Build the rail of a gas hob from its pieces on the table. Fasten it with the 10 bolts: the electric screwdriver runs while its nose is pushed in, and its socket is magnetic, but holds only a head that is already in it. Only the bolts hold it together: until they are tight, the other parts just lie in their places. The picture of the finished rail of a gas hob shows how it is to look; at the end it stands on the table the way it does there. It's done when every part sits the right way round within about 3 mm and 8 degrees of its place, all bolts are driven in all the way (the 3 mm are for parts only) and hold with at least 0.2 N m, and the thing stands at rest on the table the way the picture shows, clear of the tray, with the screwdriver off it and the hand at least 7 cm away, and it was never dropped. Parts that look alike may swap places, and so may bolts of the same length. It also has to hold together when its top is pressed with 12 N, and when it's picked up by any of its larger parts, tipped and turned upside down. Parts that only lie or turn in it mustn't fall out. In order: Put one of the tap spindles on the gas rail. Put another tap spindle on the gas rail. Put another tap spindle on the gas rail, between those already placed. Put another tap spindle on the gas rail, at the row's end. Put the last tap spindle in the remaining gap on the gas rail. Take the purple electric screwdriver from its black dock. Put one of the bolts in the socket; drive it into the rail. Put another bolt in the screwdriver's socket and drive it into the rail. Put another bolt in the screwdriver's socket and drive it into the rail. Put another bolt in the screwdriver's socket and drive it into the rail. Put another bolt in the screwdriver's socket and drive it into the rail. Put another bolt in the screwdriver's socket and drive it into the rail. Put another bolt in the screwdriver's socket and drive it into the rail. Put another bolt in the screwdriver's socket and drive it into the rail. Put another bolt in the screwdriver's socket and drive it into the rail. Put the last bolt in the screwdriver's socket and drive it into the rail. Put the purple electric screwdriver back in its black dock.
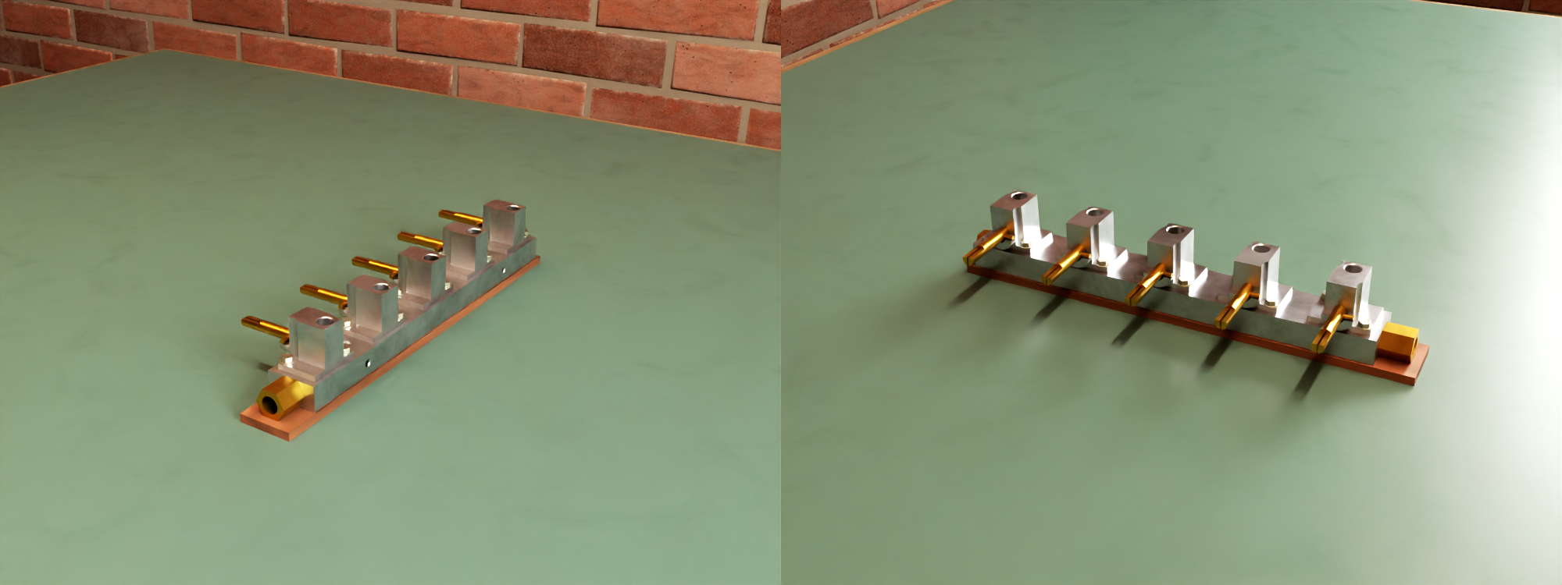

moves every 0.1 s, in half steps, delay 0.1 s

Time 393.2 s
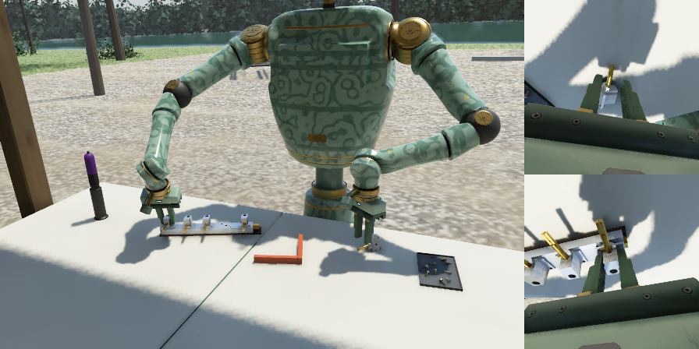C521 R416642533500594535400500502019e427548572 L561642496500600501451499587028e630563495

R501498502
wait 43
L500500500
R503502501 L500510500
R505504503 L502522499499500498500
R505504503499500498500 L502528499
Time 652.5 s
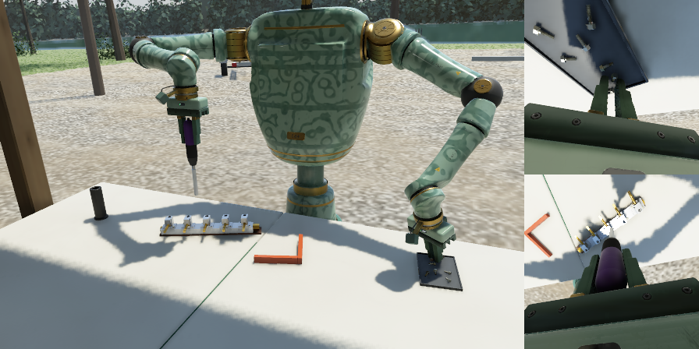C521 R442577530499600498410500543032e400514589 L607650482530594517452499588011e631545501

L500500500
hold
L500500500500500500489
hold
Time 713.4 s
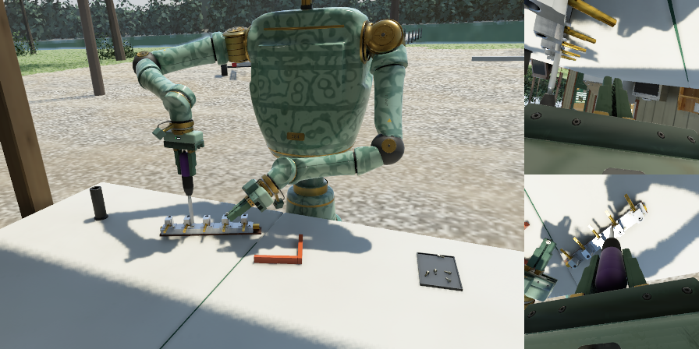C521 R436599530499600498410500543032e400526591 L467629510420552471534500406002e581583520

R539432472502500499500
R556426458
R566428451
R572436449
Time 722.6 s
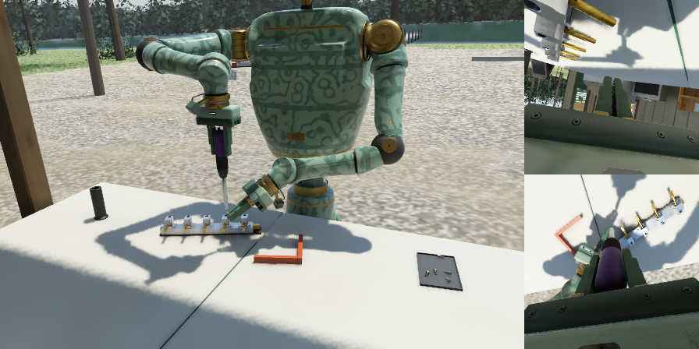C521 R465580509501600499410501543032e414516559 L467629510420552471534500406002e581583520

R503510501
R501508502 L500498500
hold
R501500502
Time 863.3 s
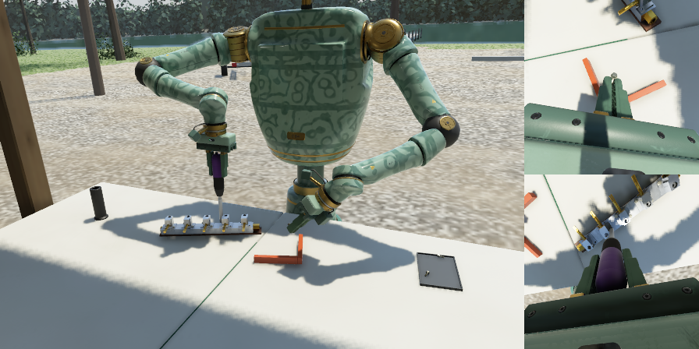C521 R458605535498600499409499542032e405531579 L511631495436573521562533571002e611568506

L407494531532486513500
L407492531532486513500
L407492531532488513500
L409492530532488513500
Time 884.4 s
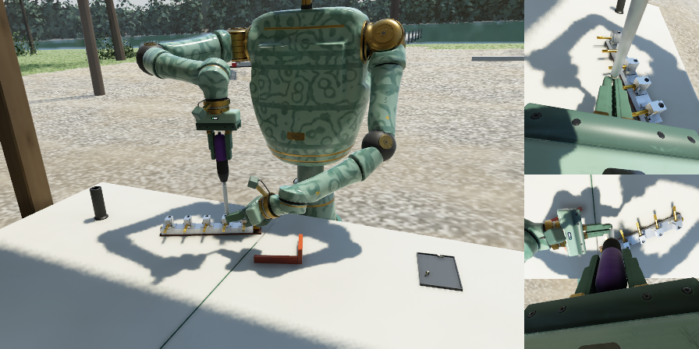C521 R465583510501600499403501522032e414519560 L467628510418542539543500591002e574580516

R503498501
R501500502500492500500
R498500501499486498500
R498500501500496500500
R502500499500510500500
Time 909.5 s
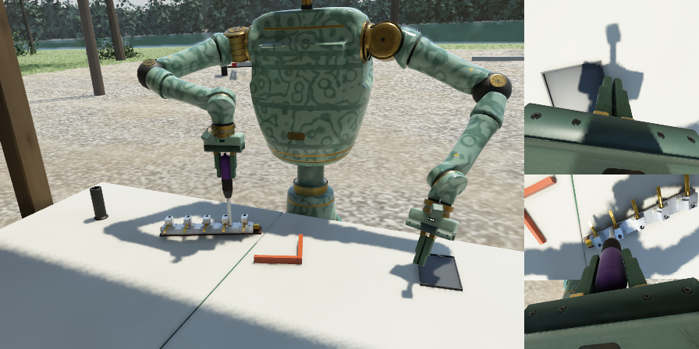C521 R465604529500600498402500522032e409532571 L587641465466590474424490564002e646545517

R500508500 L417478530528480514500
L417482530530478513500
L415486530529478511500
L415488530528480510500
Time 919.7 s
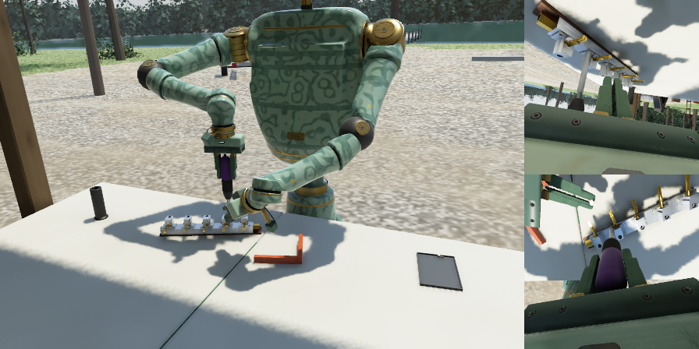C521 R465605529500600499402500522033e409532571 L467629508446563557427499432002e556569509

hold
hold
hold
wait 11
R501496502
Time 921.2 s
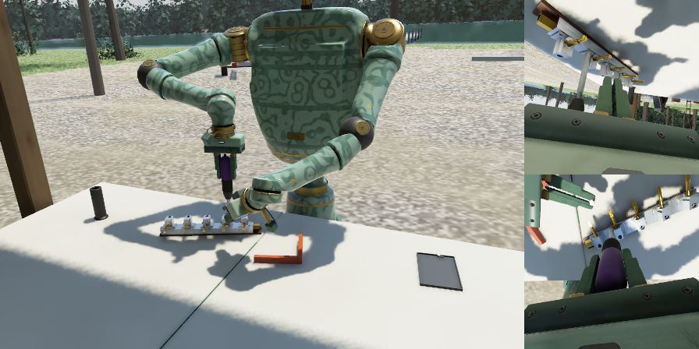C521 R465605529500600499402500522033e409532571 L467629508446563557427499432002e556569509

R501468502
R502442499
R502434493500502500500
R499438485500506500500
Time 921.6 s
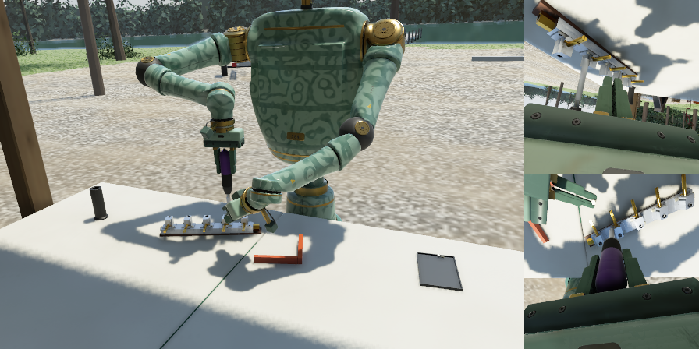C521 R465599529500600498403501522033e408528571 L467629508446563557427499432002e556569509

R498428469497510499500
R495420453497512497500
R496424442497512499500
R496436438497512499500
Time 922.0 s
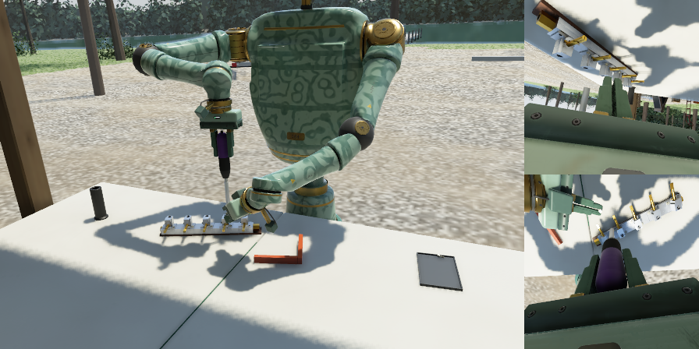C521 R465584523501600497404502529033e408519568 L467629508446563557427499432002e556569509

R498468444497510499500
R498496454497508499500
R499514477
R501518496
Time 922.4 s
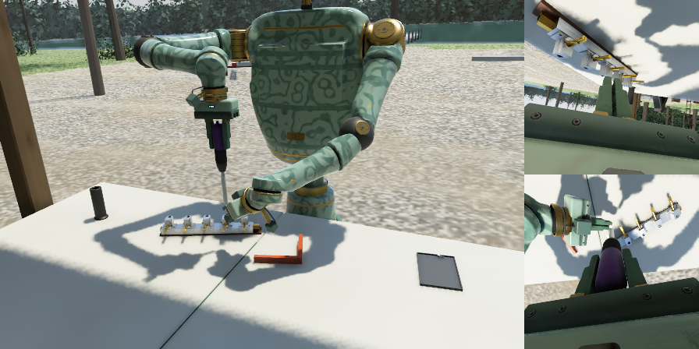C521 R464576511502600496407503536033e411514563 L467629508446563557427499432002e556569509

R503512501
R503506501
hold
hold
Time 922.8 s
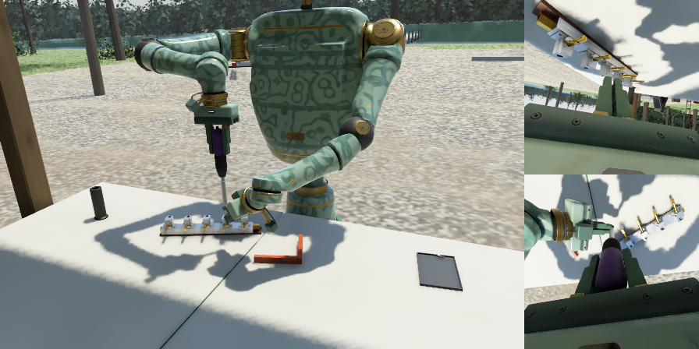C521 R464579510502600496407503536033e412516562 L467629508446563557427499432002e556569509

hold
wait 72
R501500504
R503506508
R503510509
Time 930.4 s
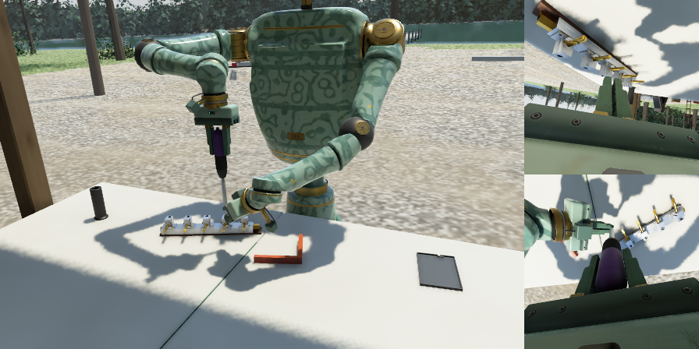C521 R464580510502600496407503536033e412516562 L467629508446563557427499432002e556569509

R502510506
R501508502 L503498501
R500506500
R502504499
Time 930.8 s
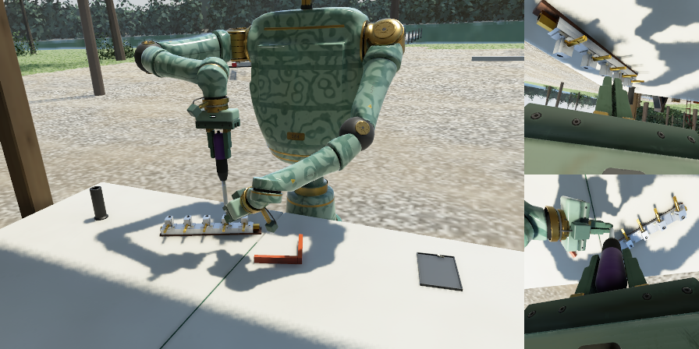C521 R465583511502600496407504536033e412518562 L467629508446563557427499432002e557569509

hold
R501500502
R501498504
R501498504500496500500
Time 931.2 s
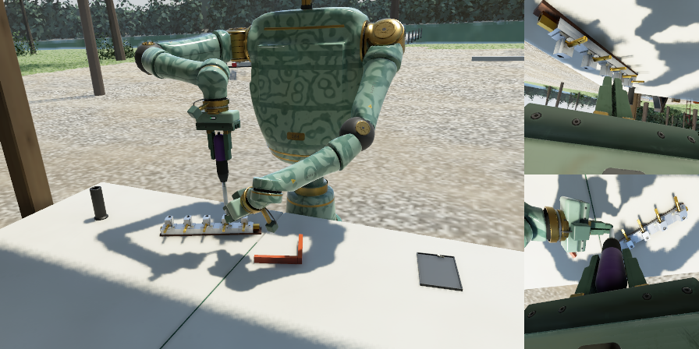C521 R465584511502600496407504536033e412519562 L467629508447563557427499432002e557569509

R500498500500488500500
R498500501500492500500 L500498500
R500498500500506500500
R502498499501516502500
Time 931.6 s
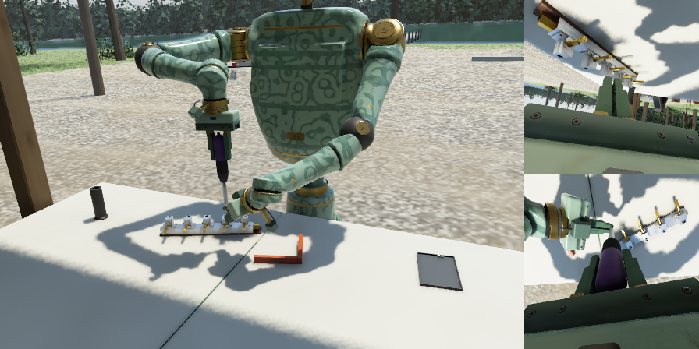C521 R465584511503600495405504532033e412519563 L467629508447563557427499432002e557569509

R504498499500518500500
R503498501
R501498502500494500500e499510503
R499498503500488500500
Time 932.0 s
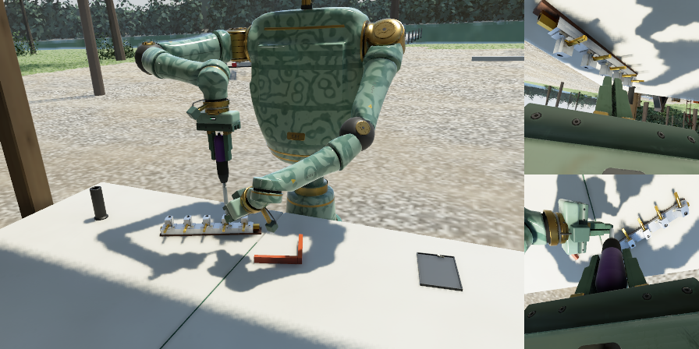C521 R465584511502600495409504541033e412518562 L467628508446562557427499432002e557569509

R501498502
hold
hold
hold
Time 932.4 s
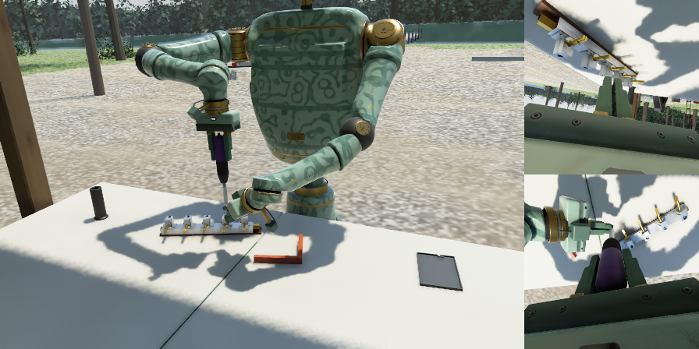C521 R465584511502600495407504536033e412520563 L467629508446563557427499432002e557569509

hold
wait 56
L501500502500500500515
L501500502500500500508
hold
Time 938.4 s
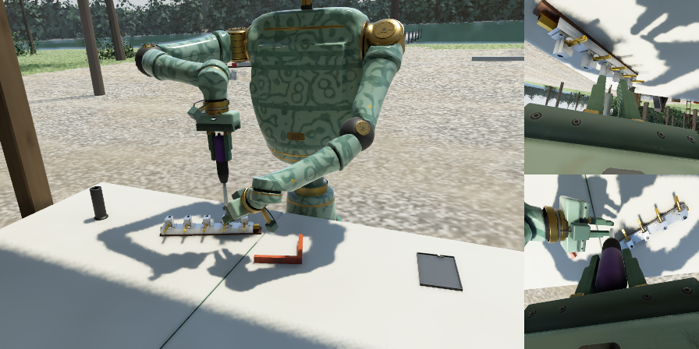C521 R465584511502600496407504536033e412520562 L467629509447563557427499432017e557569509

hold
L502498499
R500492500 L506490494
R500484500 L518484484499500498500
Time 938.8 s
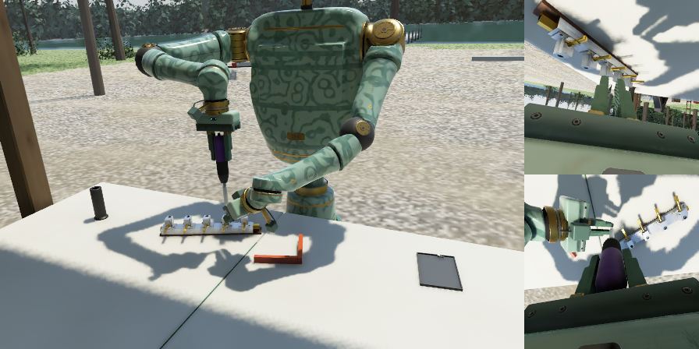C521 R465584511502600496407504536033e412520562 L467628508447563557427500432010e557569509

R501478502 L549482475496498493500
R500476506 L579484472494496487503
R506480523 L597492476492496484500
R511488545501500502500 L603498481490496482500
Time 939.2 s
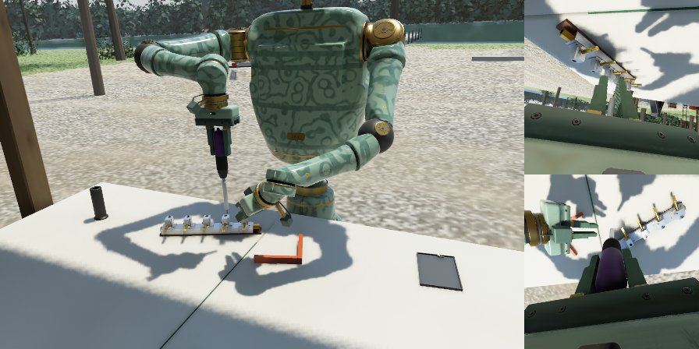C521 R465580512502600496407504537033e411518563 L479625503450568553428502430013e568569504

R517506570503500503500 L604504484490496482500
R524526587 L606508484490496482500
R526548584505500503500 L609510485490496482500
R523562568 L609508485490496482500
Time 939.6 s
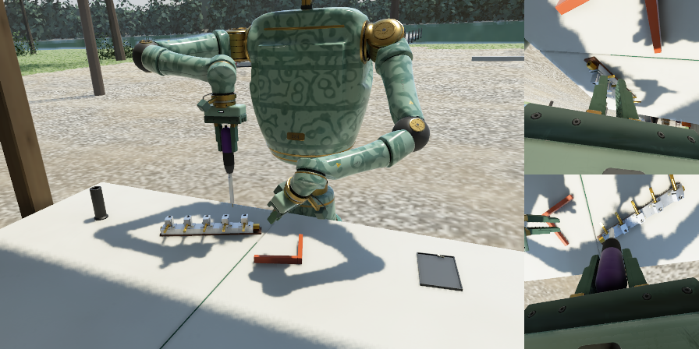C521 R468582525501600496407502536033e409517567 L499626500456577546431505428013e589568499

R517560539 L607508486490494482500
R511550515 L607508486490494482500
R508536504 L607508486490494482500
R504524501 L609508487490494482500
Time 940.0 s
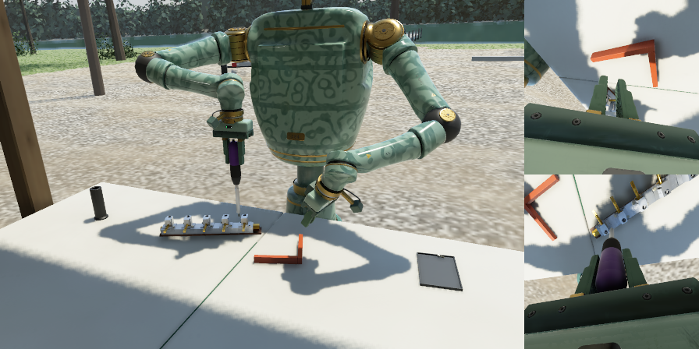C521 R472597535500600498407501537033e409525567 L525628496466587537436507424013e607563499

R502514499 L608510488490494482500
R502508499 L605510486488494483500
L605510486488494483500
R501498502 L607510486488492483500
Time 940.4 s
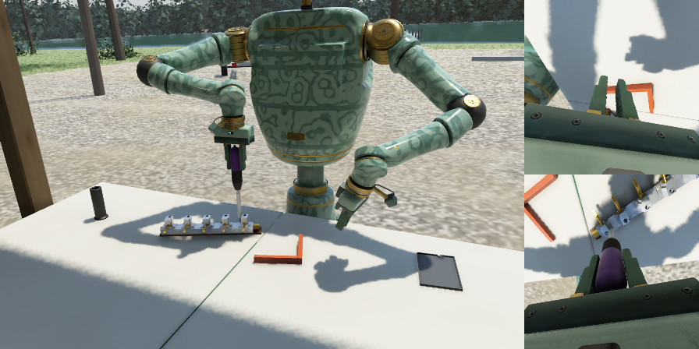C521 R473600534500600498407501536033e410529567 L545630493475592529440508420013e623556502

L607512486488492483500
L607512486488494483500
L605514486486494484500
L604516484486492484500
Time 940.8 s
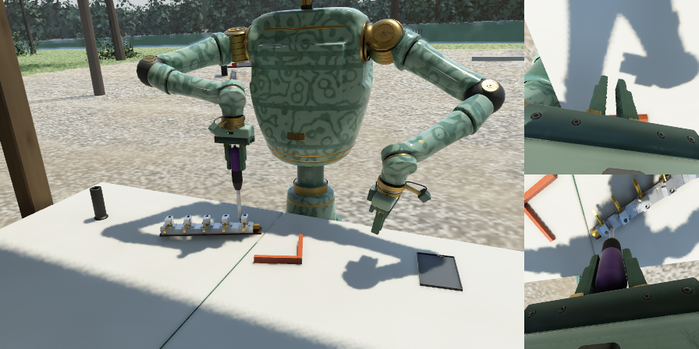C521 R473600534500600498407501536033e410529567 L569632490485597519446508416013e636547506

L603518485487492485500
L603520485487492485500
L603522487487492485500
L601524488485494486500
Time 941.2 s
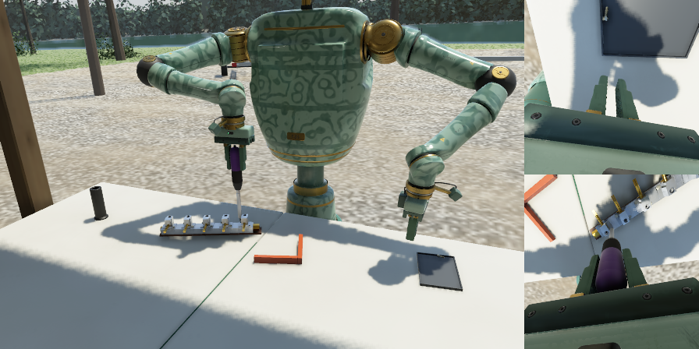C521 R473600534500600498407501537033e410529567 L594637486497600507452504412013e645540512

L587530488487494485500
L566534491490496489500
L539532496491498492500
L518528498494498496500
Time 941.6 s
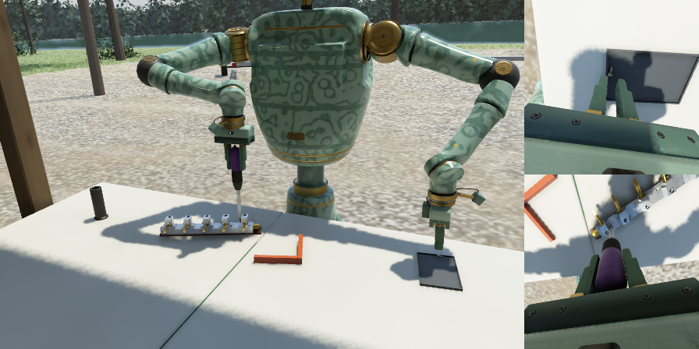C521 R473600534500600498407501537033e410529567 L610643484505600499456501410013e648537515

L506518498
L500510500
L501504502
hold
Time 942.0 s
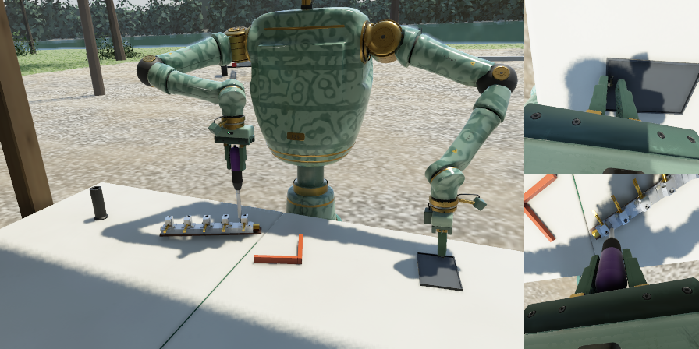C521 R473600534500600498407501537033e410529567 L612647484507600496456500410013e647539515

hold
hold
hold
hold
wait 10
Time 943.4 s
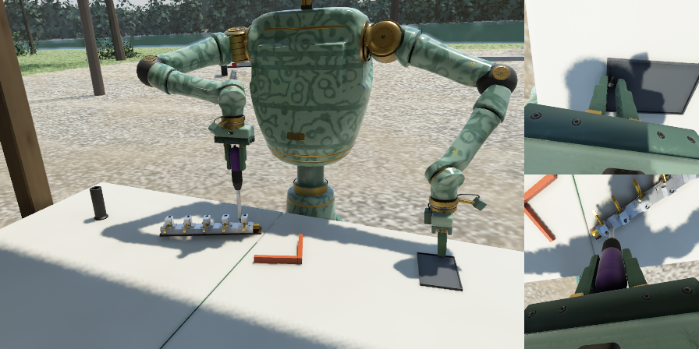C521 R473600534500600498407501537033e410529567 L612647484507600496456500410013e647539515

hold
hold
hold
hold
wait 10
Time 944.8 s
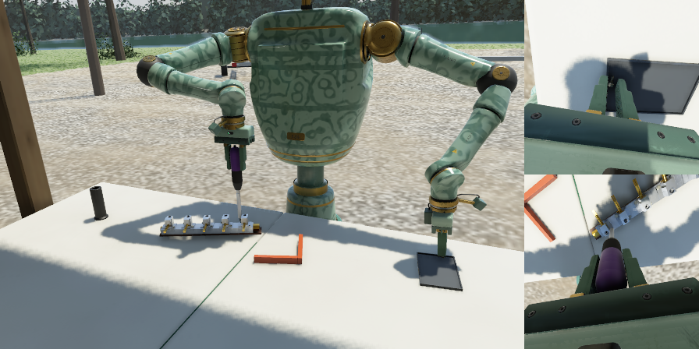C521 R473600534500600498407501537033e410529567 L612647484507600496456500410013e647539515

hold
hold
hold
hold
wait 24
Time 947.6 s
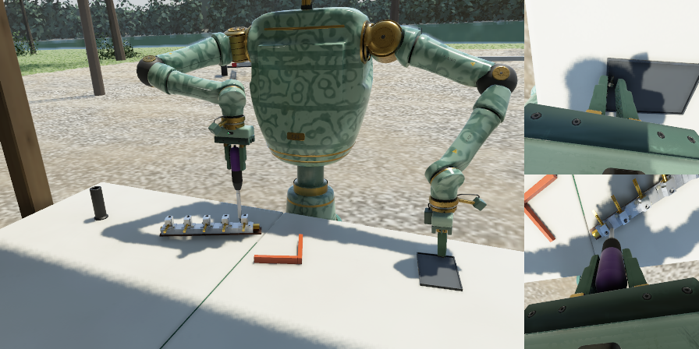C521 R473600534500600498407501537033e410529567 L612647484507600496456500410013e647539515

hold
hold
hold
hold
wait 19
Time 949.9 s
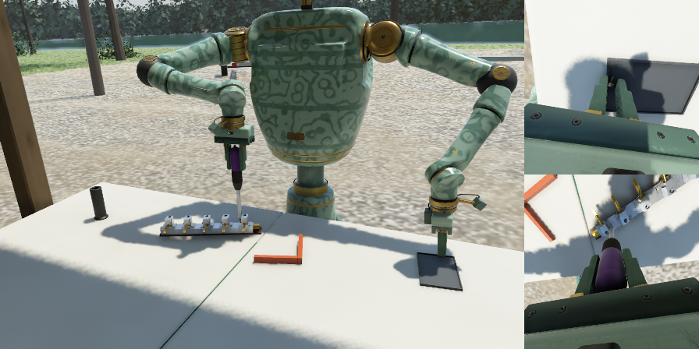C521 R473600534500600498407501537033e410529567 L612647484507600496456500410013e647539515

hold
hold
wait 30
R500500500 L500502500
R501504502 L500506500
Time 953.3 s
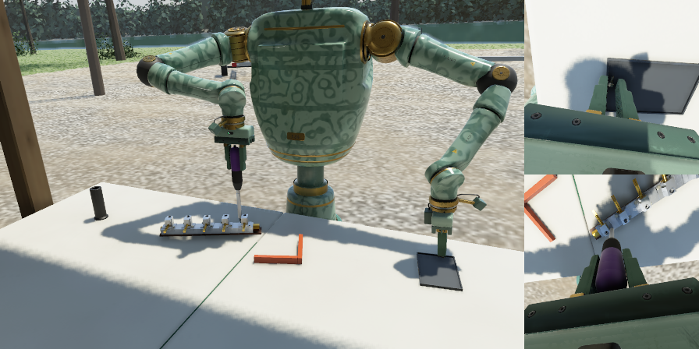C521 R473600534500600498407501537033e410529567 L612647484507600496456500410013e647539515

R503504501 L500508500
R502502499 L500510500
L500510500
R503500501 L502508499
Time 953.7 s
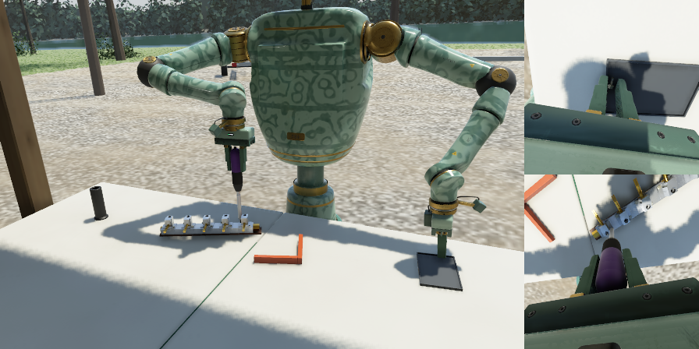C521 R473601534500600498407501537033e410529567 L612649484507600496456500410013e647541515

R501500504 L502506499
R499498504 L502508499
R497498503 L502508499500500500486
R499498496
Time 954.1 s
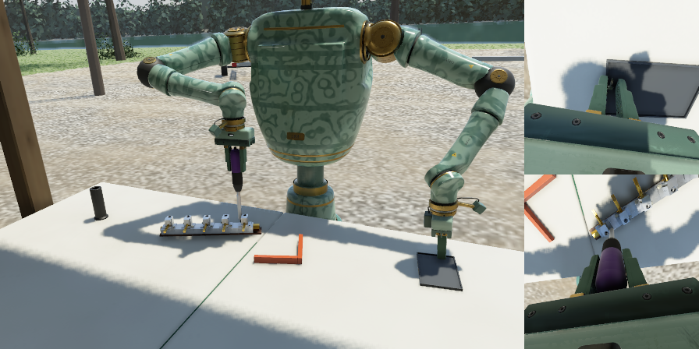C521 R473601535500600498407501536033e410530567 L612650484507600497456500410014e646541515

R501498496503500501500
R501500497 L500508500
R503500501
hold
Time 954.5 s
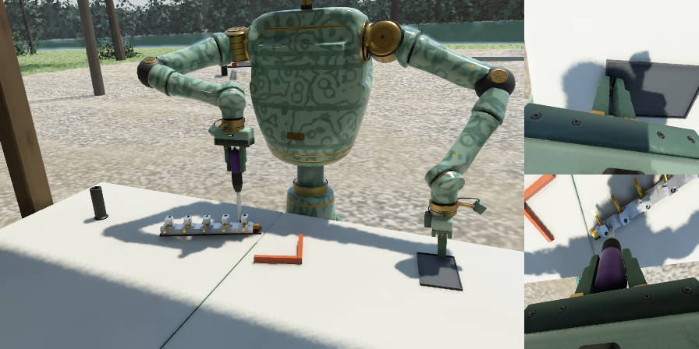C521 R472602534500600499407501536033e410530567 L612650484507600497456500410008e646541515

L499508496
L494506489
L492504482
L492504482
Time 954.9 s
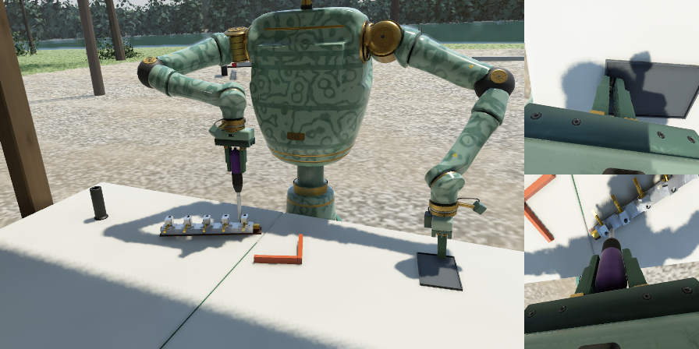C521 R473602535500600498407501536033e411530567 L612650483507600497456500410008e646541515

L491504478
L491504478
L496506487
L498506494
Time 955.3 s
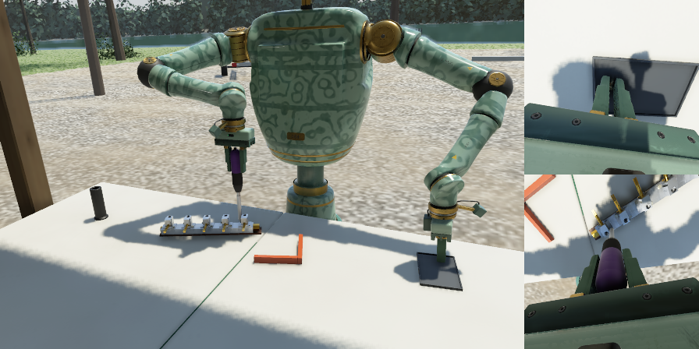C521 R473602535500600498407500536033e411530567 L610650479507600497456500410008e644543514

L499508498
hold
L500508500500500500515
L500508500500500500506
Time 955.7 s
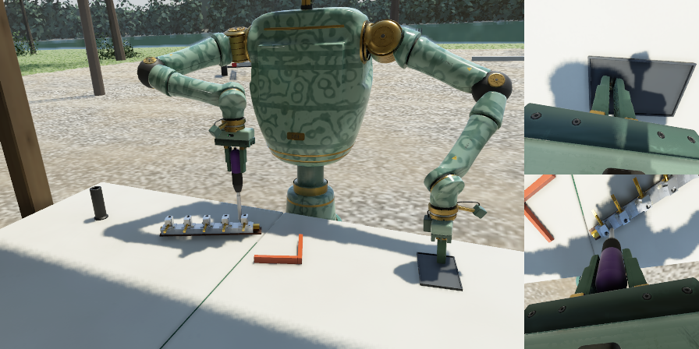C521 R473602535500600498407501536033e411530567 L610650478507600496456500410008e644544513

hold
L503500503
hold
hold
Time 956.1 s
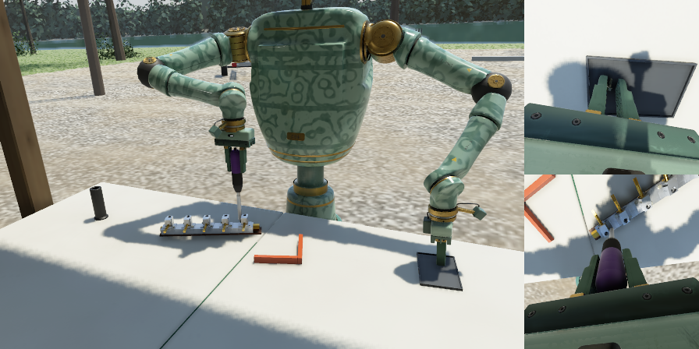C521 R473602534500600499407500536033e411530567 L609651478507600496456500410014e644544513

hold
hold
L501498502
L501492502
L501486502
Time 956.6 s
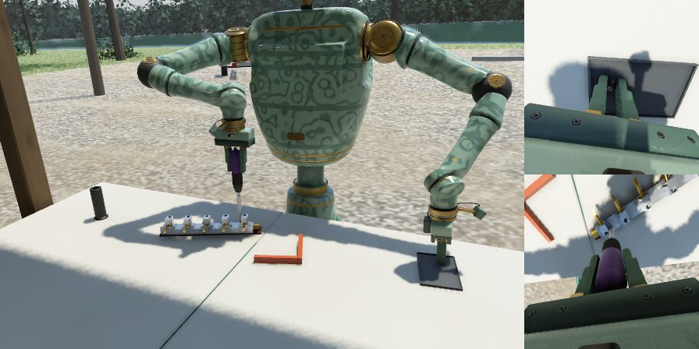C521 R473602534500600499407500536033e411530567 L610650478507600497456500410014e644544513

L500484500
L500486500499500496503
L502492499495500491500
L504498499493500485500
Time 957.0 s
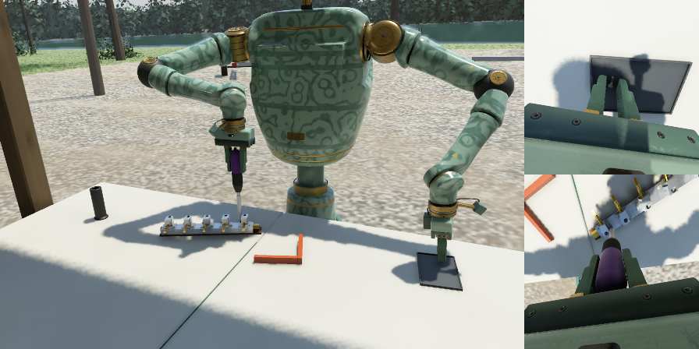C521 R473602534500600499407500536033e411530567 L610647478509600496456500410017e645542513

L504498499492500482500
L504496499489500480500
L504498499490500482500
L504498499493500485500
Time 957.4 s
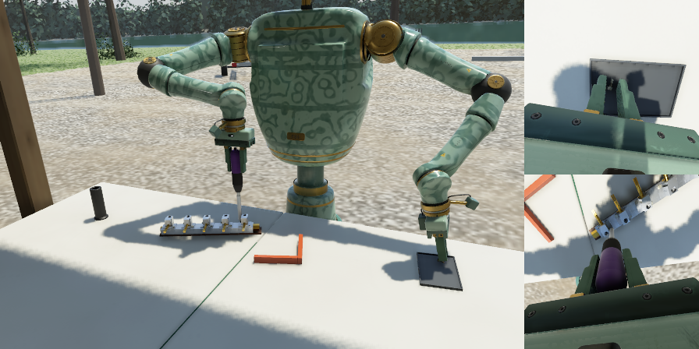C521 R473602534500600499407500536033e411530567 L611647478522597489456500410017e643544513

L502498499494500489500
L502498499495500491500
Le494500494
hold
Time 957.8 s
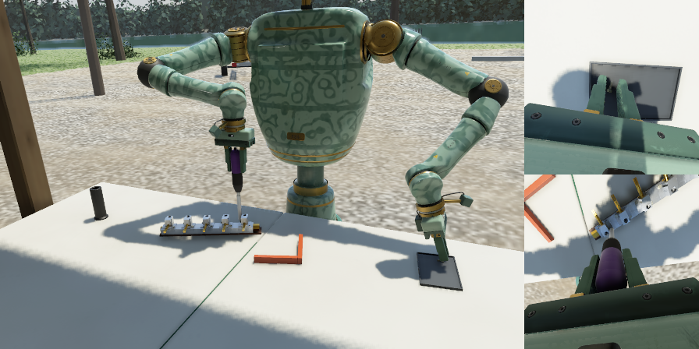C521 R473602534500600499407500536033e411530567 L611647478529595485456500410017e642547513

L501498502499500498500
hold
hold
hold
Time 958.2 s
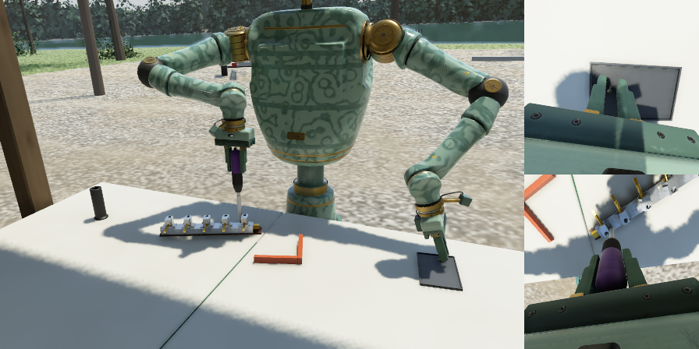C521 R473602534500600499407500536033e411530567 L611647478530594485456500410017e641546512

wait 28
R501500502 L500500500500502500494
R500508500 L501504497500506500500
R500514500 L501508497500508500500
R500510500 L501510497
R499508503 L500510500
